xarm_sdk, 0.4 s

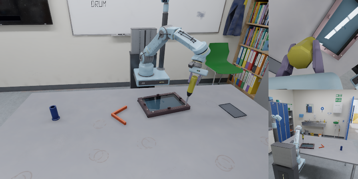R 704 153 987, 29 -32 -90, -55 -83 12, 34. Base. Camera 1552 -289 1414, -87 10 -48, 11 99 0
arm.set_servo_cartesian([703.6, 152.6, 987.4, 172.5, -24.8, -30.4])
arm.set_gripper_position(403)
base.move(0.0, 0.0, 0.0)

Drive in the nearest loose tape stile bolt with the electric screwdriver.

arm.set_servo_cartesian([704.1, 152.4, 985.6, 172.7, -25.0, -30.5])
arm.set_gripper_position(288)
base.move(0.0, -0.1, 0.0)
